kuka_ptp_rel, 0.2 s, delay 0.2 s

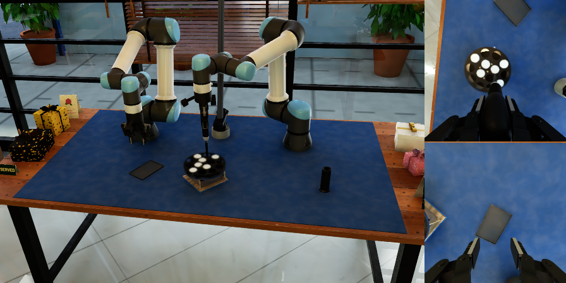R joints -3 -13 125 112 90 -3, 434 -305 950, 1 0 -100, 0 -100 0, 52. L joints 36 4 94 99 90 -39, 403 8 1047, -2 0 -100, -97 -26 2, 34. Camera 2000 385 1867, -85 -19 -49, -19 98 -4

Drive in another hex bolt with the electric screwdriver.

L: GRIP(24.6)
